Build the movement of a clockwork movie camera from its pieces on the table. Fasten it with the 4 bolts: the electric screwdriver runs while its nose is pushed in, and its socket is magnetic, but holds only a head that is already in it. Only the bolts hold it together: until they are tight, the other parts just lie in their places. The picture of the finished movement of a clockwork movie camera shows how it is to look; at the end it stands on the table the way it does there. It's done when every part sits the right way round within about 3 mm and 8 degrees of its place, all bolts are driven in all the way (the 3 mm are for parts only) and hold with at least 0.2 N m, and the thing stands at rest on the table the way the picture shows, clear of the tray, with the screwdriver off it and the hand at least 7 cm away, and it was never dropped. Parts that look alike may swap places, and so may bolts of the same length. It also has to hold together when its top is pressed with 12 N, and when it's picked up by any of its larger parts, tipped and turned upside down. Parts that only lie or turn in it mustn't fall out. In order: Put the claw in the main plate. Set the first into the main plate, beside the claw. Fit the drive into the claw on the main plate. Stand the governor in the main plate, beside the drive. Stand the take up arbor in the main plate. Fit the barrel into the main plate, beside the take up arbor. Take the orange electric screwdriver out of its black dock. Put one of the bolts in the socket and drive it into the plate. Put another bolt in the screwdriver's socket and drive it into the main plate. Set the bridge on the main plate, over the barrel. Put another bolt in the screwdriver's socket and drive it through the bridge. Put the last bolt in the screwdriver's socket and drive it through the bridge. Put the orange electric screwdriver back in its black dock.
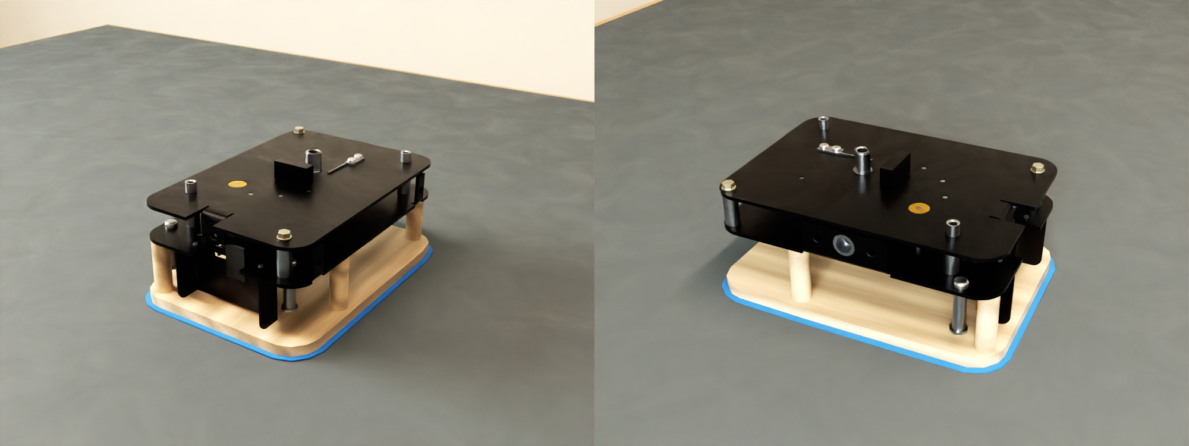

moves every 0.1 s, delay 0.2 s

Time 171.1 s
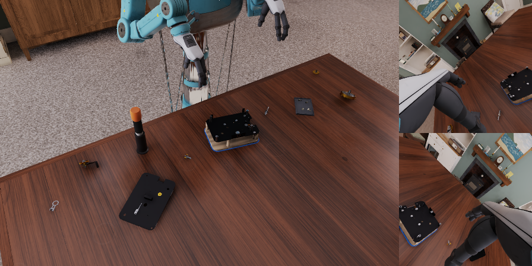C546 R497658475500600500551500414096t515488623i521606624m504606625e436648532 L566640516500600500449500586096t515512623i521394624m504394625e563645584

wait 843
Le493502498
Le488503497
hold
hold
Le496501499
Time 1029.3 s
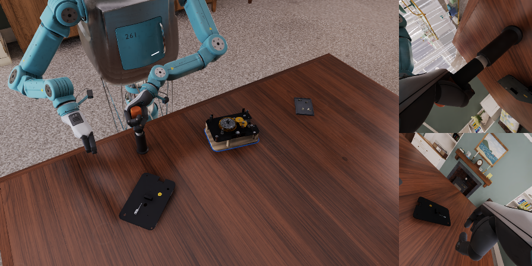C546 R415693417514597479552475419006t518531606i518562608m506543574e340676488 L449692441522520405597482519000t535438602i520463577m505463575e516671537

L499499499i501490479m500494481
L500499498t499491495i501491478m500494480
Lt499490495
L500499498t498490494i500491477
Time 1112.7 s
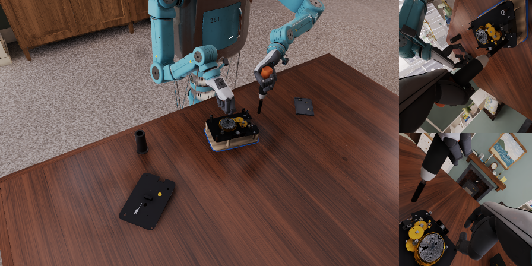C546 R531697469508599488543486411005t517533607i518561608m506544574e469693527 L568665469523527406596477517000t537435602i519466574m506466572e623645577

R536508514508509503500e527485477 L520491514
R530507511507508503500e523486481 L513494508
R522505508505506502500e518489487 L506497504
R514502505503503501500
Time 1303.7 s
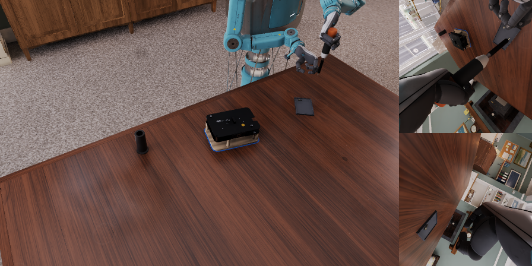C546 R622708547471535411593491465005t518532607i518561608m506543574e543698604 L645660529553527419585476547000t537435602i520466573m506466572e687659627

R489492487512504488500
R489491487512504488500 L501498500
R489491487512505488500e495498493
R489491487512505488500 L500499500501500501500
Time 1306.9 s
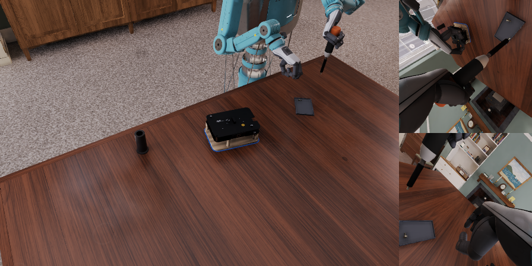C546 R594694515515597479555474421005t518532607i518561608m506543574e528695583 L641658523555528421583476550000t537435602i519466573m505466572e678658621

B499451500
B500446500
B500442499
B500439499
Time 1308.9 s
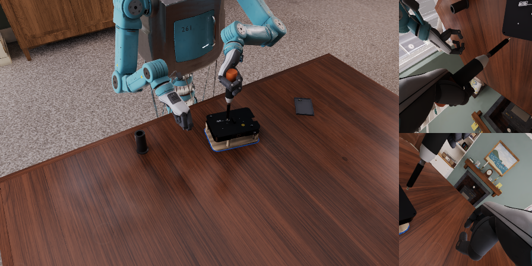C546 R485694441515597479555474420005t518532607i518561608m506543574e420695509 L533658449555528421583476550000t537435602i519466573m505466572e571658546

B500481500
Lt497495497 B500488500
B500495500
hold
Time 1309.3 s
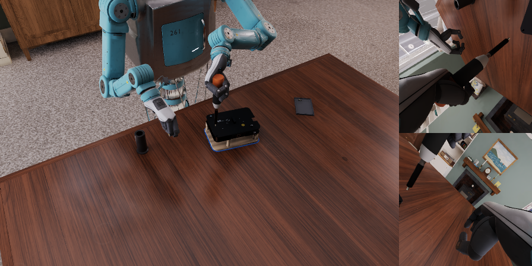C546 R477694435515597479555474420005t518532607i518561608m506543574e413695504 L524658443555528421583476550000t537434601i520466573m506466572e563658541

hold
hold
hold
hold
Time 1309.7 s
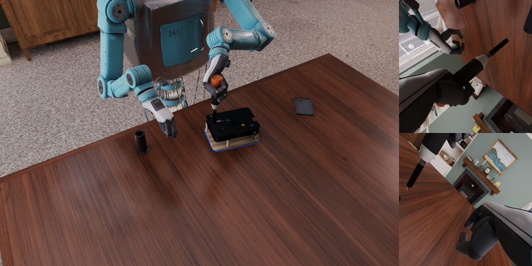C546 R476694435515597479555474421005t518532607i518561608m506543574e413695504 L524658443555528421583476550000t537434601i520466573m506466572e563658541

Lt497495498
hold
Li502488482
hold
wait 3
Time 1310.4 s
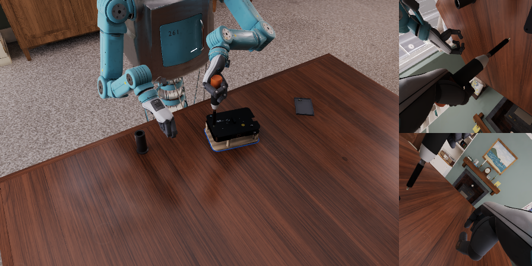C546 R476694435515597479555474421005t518532607i518561608m506543574e413695504 L523658443555528421583476550000t537435602i519466573m505466572e563658541

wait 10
Lt497494496
hold
hold
Lm500491481
L502499501
L508498502500499500500
L510501503
L507509503t497495497
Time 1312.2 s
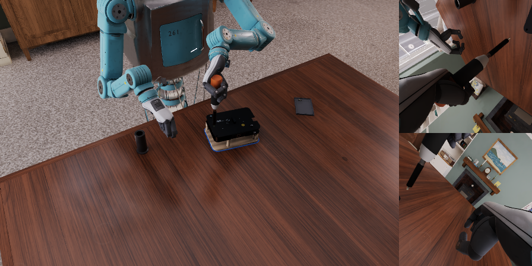C546 R476694435515597479555474421005t518532607i518561608m506543574e413695504 L524658443555527421583476550000t537435601i519466573m505466572e564658542

L503515502
L501518502m501491481
L500517501
L500513501
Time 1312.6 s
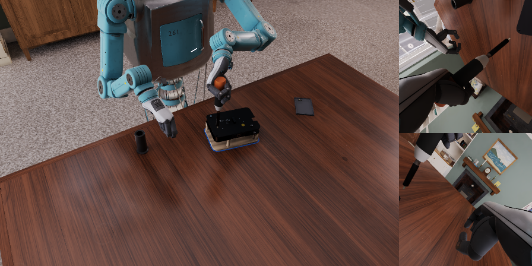C546 R476694435515597479555474421005t518532607i518561608m506543574e413695504 L527662444556527421583476551000t537435601i519466573m505466572e565662545

L500508501t497495498i503488482
L500504501
hold
hold
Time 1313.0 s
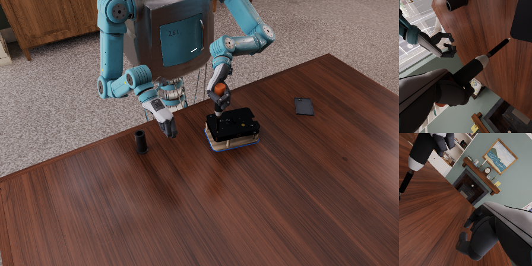C546 R476694435515597479555474421005t518532607i518561608m506543574e413695504 L527668444556527422583476551000t537435602i519466573m505466572e564664546

hold
hold
hold
hold
hold
hold
hold
Lt497494496
Lm501491480
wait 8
Lt497495497
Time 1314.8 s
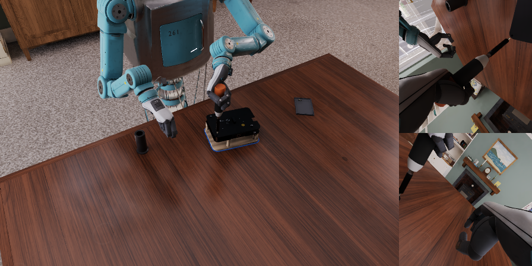C546 R476694435515597479555474421005t518532607i518561608m506543574e413695504 L527668444556527421583476551000t537435601i520466573m506466572e565664546

hold
hold
hold
Lm502491481
hold
hold
hold
Li502488482
Lt497495498m501491480
hold
hold
hold
hold
Lm500491480
hold
hold
hold
hold
Lt497494496
hold
hold
hold
Lm501491481
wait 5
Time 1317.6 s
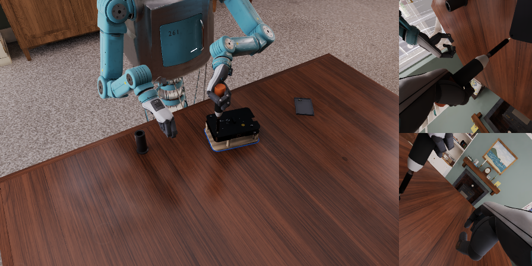C546 R476694435515597479555474421005t518532607i518561608m506543574e413695504 L527668444556527421583476551000t537435602i519466573m505466572e565664546

hold
hold
hold
Lt497495497i503488482
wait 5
L499500499
Lm502491480
L499501500
L499503500
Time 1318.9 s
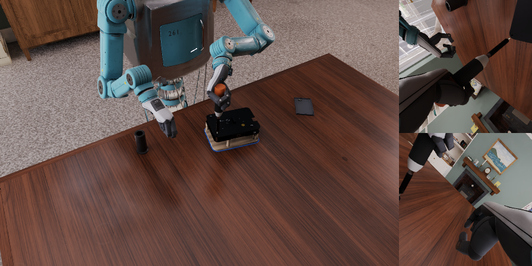C546 R476694435515597479555474421005t518532607i518561608m506543574e413695504 L527668444556527421583476551000t537435601i519466573m505466572e564664546

L500504500
L500503500
L500503501m501491480
L499503501
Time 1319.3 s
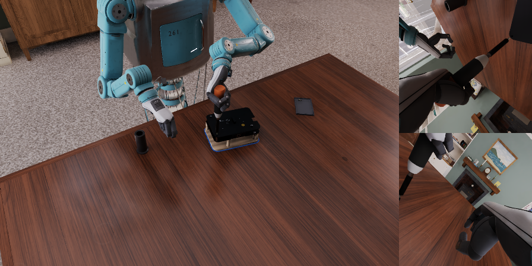C546 R476694435515597479555474421005t518532607i518561608m506543574e413695504 L527669444556527421583476551000t537435601i520466573m506466572e564665546

L500503500
L500503500
L500503500
hold
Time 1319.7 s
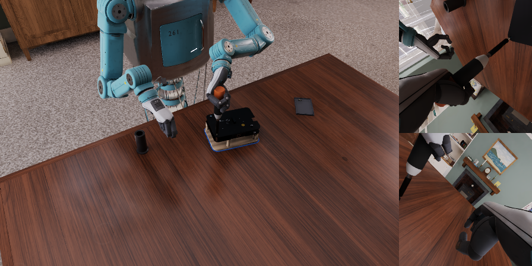C546 R476694435515597479555474421005t518532607i518561608m506543574e413695504 L527671444556527421583476551000t537435601i520466573m506466572e564665547

L500500500m500491480
hold
hold
L500500501
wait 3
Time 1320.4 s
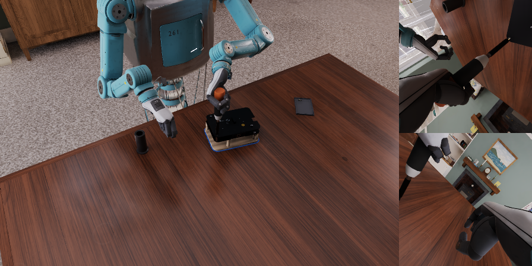C546 R476694435515597479555474421005t518532607i518561608m506543574e413695504 L527672444556527421583476551000t537435601i520466573m505466572e564666547

L499499500
hold
L500500500
hold
Lt498494497i502488482
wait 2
Lm501491481
Lt497494497
Le494507502
hold
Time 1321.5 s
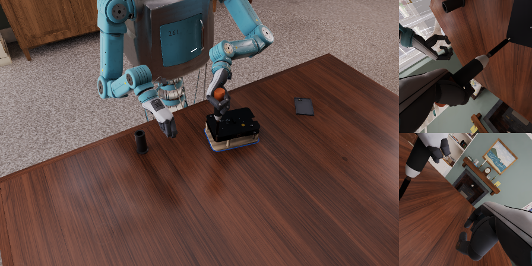C546 R476694435515597479555474421005t518532607i518561608m506543574e413695504 L527672444556527421583476551000t537435602i519466573m505466572e564666547

hold
hold
hold
Lt497494496
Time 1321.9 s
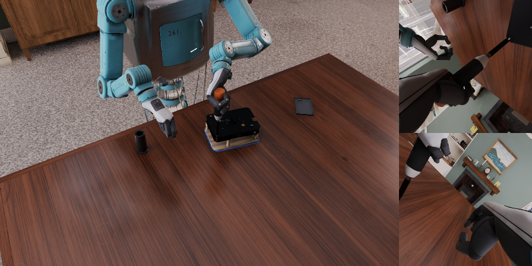C546 R476694435515597479555474421005t518532607i518561608m506543574e413695504 L527672444556527421583476551000t537435602i519466573m506466572e562668548

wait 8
Lm502491480
hold
hold
hold
hold
Lm501491480
hold
hold
hold
Li503488482
hold
hold
hold
Lm500491480
hold
hold
hold
hold
Lt496495497
hold
hold
hold
hold
hold
Lt497495498
Lm501491481
hold
hold
hold
hold
hold
hold
Lt497494496
hold
hold
hold
hold
Li502488481
L500502500
L500504501
L500506501
L500506500i502488482
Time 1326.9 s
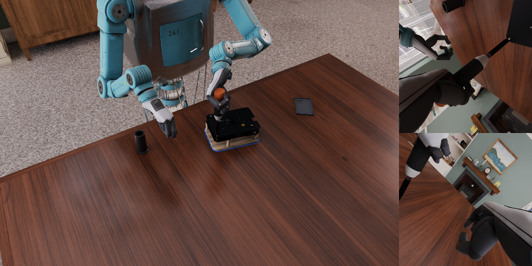C546 R476694435515597479555474421005t518532607i518561608m506543574e413695504 L527673444556527421583476551000t537435602i519466573m505466572e562668548

L500506500
L500507500
hold
hold
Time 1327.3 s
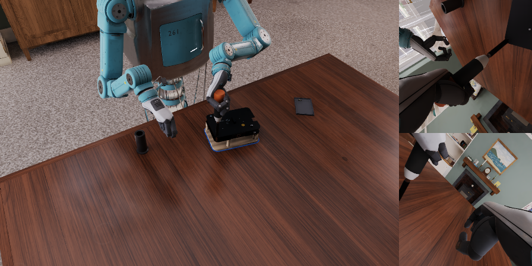C546 R476694435515597479555474421005t518532607i518561608m506543574e413695504 L527674444556527421583477551000t536435602i519466573m505466572e562669548

hold
L500505500i503488482
Lm502491480
L500506501
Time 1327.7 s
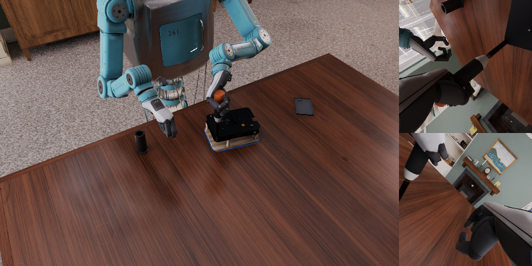C546 R476694435515597479555474421005t518532607i518561608m506543574e413695504 L527674444555528422583477550000t536435602i519466573m505466572e562669548

hold
hold
hold
hold
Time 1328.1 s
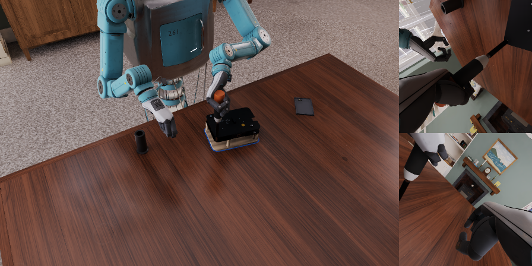C546 R476694435515597479555474421005t518532607i518561608m506543574e413695504 L527675444555528422583476550000t536435602i519466573m506466572e562669548

L500505500
hold
hold
L500506501
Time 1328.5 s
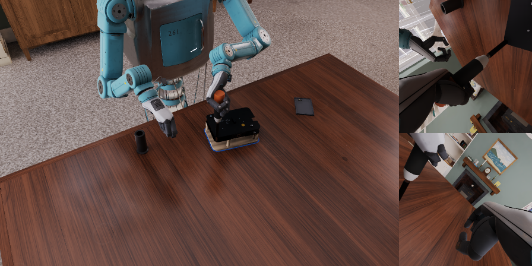C546 R476694435515597479555474421005t518532607i518561608m506543574e413695504 L527675444555528422583476550000t536435602i519466573m506466572e562669548

hold
Lt498494497m501491481
hold
L500505500
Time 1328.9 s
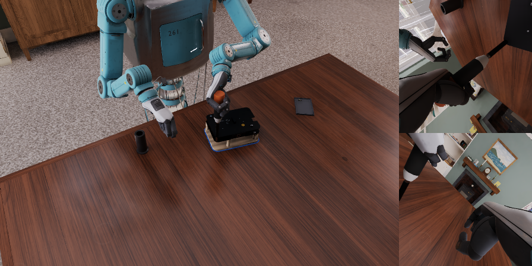C546 R476694435515597479555474421005t518532607i518561608m506543574e413695504 L527675444555528422583476550000t537435602i519466573m506466572e562669549

hold
L500505500
hold
L500506501
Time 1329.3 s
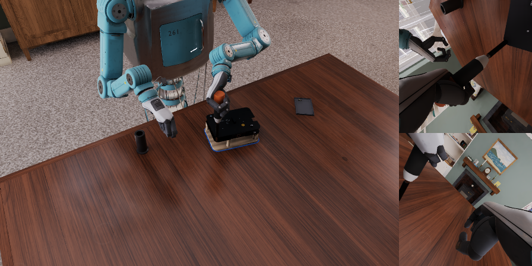C546 R476694435515597479555474421005t518532607i518561608m506543574e413695504 L527675444555528422583476550000t537435602i519466573m506466572e562669549

hold
L500505500
hold
L500505500
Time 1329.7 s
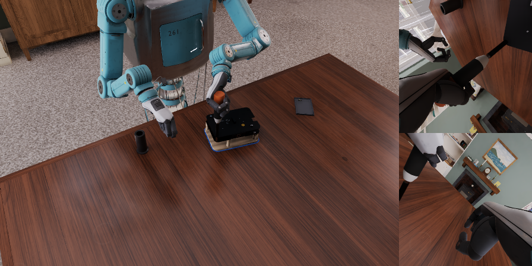C546 R476694435515597479555474421005t518532607i518561608m506543574e413695504 L527676444555528422583476550000t537435602i519466573m506466572e561669549

hold
hold
L500505501500500500500t497494496i503487483
hold
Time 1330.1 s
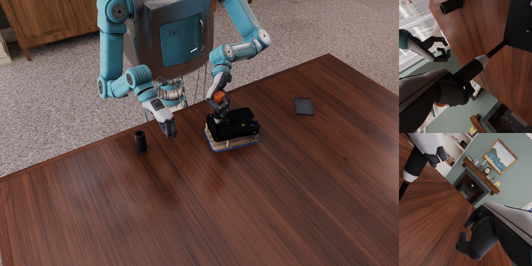C546 R476694435515597479555474421005t518532607i518561608m506543574e413695504 L527676444556528422583476551000t537435602i519466573m506466572e561669549

Le494509504
L500505500
hold
L500503500
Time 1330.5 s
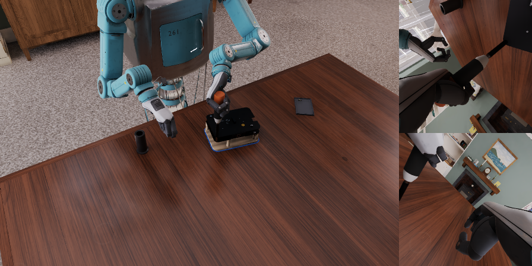C546 R476694435515597479555474421005t518532607i518561608m506543574e413695504 L527676444556528422583476550000t537435601i520466573m506466572e560671549

L500500501
L500497501
L500496500
L499491500
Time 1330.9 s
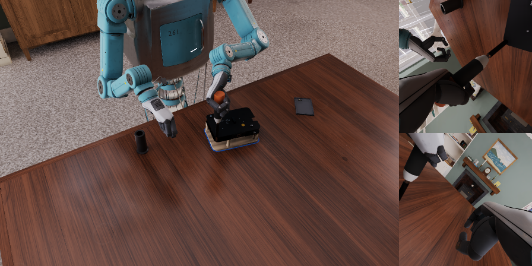C546 R476694435515597479555474421005t518532607i518561608m506543574e413695504 L527675444556528422583476551000t537435601i520466573m506466572e560670549

L498484500
L499482500
L500486499m500491480
L501491500
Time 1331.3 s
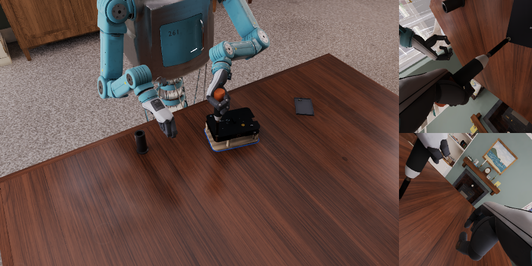C546 R476694435515597479555474421005t518532607i518561608m506543574e413695504 L526671444556527422583476551000t537435601i520466573m506466572e561668547

L500495500
Lt497494497
hold
hold
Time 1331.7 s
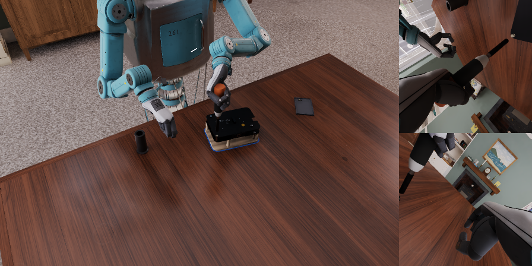C546 R476694435515597479555474421005t518532607i518561608m506543574e413695504 L527667444556527422583476551000t537435601i520466573m505466572e561667546

Li502487482
hold
hold
hold
Lt496494497m501491481
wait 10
Lt497494496m502491480
hold
hold
hold
hold
hold
Li503488482m501491480
hold
hold
Lt498495497
hold
hold
hold
hold
hold
hold
Lm500491480
hold
hold
hold
hold
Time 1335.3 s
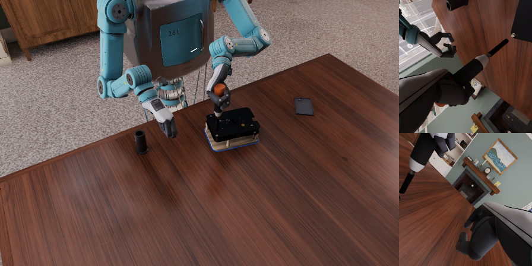C546 R476694435515597479555474421005t518532607i518561608m506543574e413695504 L527667444556527422583476551000t537435602i519466573m505466572e561667546

hold
hold
hold
hold
hold
hold
Lm501491481
hold
hold
hold
hold
hold
hold
Lt497495498
hold
hold
hold
hold
hold
hold
hold
Lt496494496
hold
Li502487482
hold
hold
hold
Lm501491480
hold
hold
hold
hold
hold
hold
hold
hold
hold
Lt497495498
hold
hold
hold
hold
hold
Lt497494496
hold
Li503488482
hold
hold
hold
Lt498495497
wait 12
Lt497495497
hold
R501500500500501500500t500501500 L501499501
R503502501502503500500t500503499i500497499 L504497504
R506503503503506501500t501505498i501495498m500500497 L509494508
R510504505505510502500t501508496i502492496 L515490511m502491481
R513505505506513502500i501494497m500500497e521500495 L519488514
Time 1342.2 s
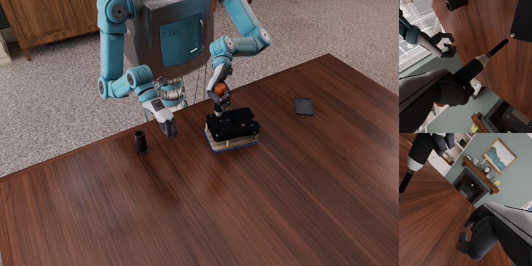C546 R477694435514597480552476418003t518534606i518560608m506543574e416695504 L528667445556527422583476551000t537435601i520466573m505466572e563667548

R515506505507515502500t499497502i499503502m500500502e517498490 L520487514
R515506505507515502500t499495503e517497488 L518488512
R514506505507515502500e518496487 L514492509
R514506505507515502500e518495487 L509495506t497495498m501491480
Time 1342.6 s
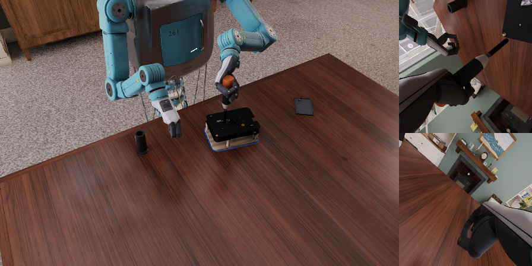C546 R483697438508599487535485408000t518538605i519556606m506543572e424695501 L536662450556527422583476551000t537435601i520466573m506466572e570665553

R514507505507515502500e518494487 L504497503
R514507505507515502500e518493488
R513506505507515502500e519493489
R512505505506513502500
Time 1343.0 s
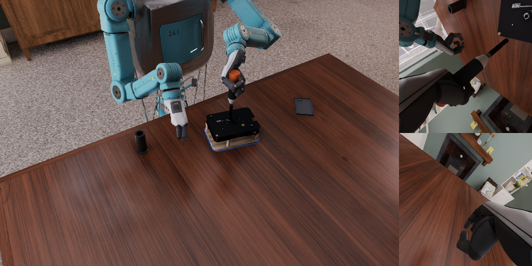C546 R489700440503600496514496401002t517535606i518560608m506543574e432692496 L539660453556527422583476551000t537435602i520466573m506466572e572664554

R508504503504510502500 Lm500491480
R505502502503506501500
hold
R501500500
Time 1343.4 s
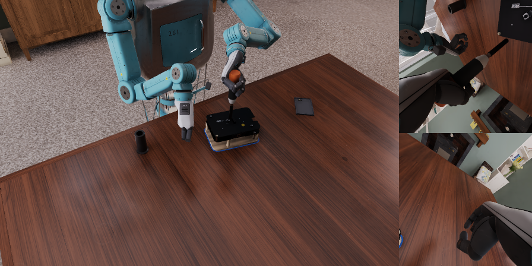C546 R493702442501600503496503400002t517535606i518560608m506543574e439690494 L539660453556527422583476551000t537435602i520466573m506466572e572664554

hold
Lt496494496
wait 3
B500504500
B500510500
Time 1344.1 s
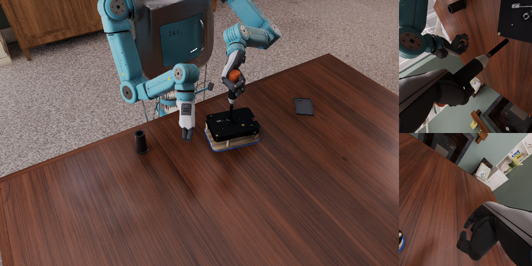C546 R493702442501600504495504400002t517535606i518560608m506543574e439690494 L539660453556527422583476551000t537435601i520466573m505466572e572664554

Li502487483 B500517500
B500525501
L501499501 B500532501
B500538501
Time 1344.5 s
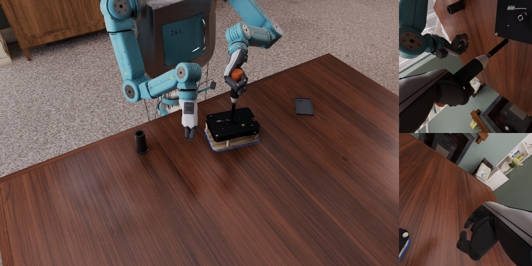C546 R498702445501600504495504400002t517535606i518560608m506543574e445690498 L543660456556527422583476551000t536435601i519466573m505466572e578664558

B500543501
R500500501 Lm501491481 B500548501
Lt497495498 B500553501
B500558501
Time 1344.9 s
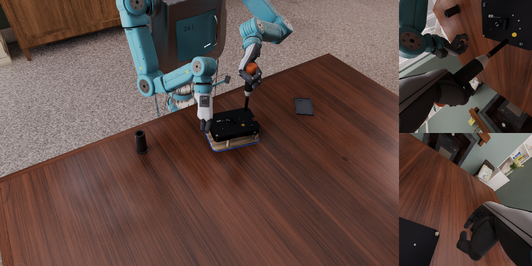C546 R513702456501600504495504400002t517535606i518560608m506543574e461690509 L559660466556527422583476551000t536435601i519466573m505466572e594664570

B500562502
B499564502
Li503488482 B499566501
B500568501
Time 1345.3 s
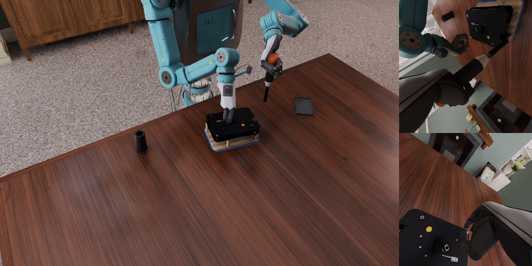C546 R535702471501600504496504400002t517535606i518560608m506543574e484690525 L581660482557527422582476551000t536435602i519466573m505466572e617664586

B500570502
Lt497494496 B500570502
B500569501
B500567501
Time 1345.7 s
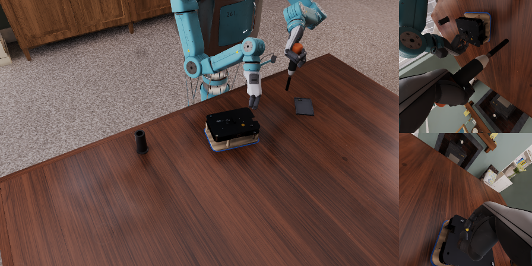C546 R561702490501600504496504400002t517535606i518560608m506543574e510690543 L607660501557527422582476552000t536435602i519466573m505466572e642664605

B500565502
Lt498495497 B500562502
Lm502491480 B500559501
B500555501
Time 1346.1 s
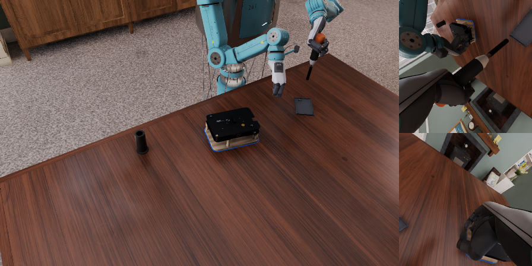C546 R586702507501600504497504400002t517535606i518560608m506543574e534690560 L632660519557527423582476552000t536435602i519466573m505466572e666664623

B500551501
B499546501
B499540501
Lm501491480 B500533501
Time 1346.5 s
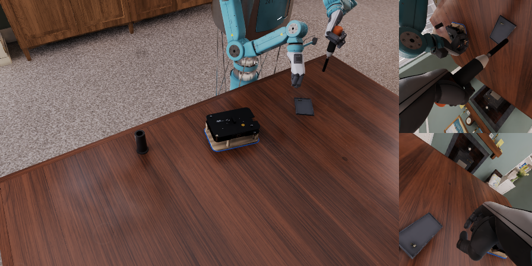C546 R607702522501600504497504400002t517535606i518560608m506543574e553690574 L652660533557527423582476552000t537435602i520466573m506466572e685664637

B500526501
B500520500
B500513500
B500506500
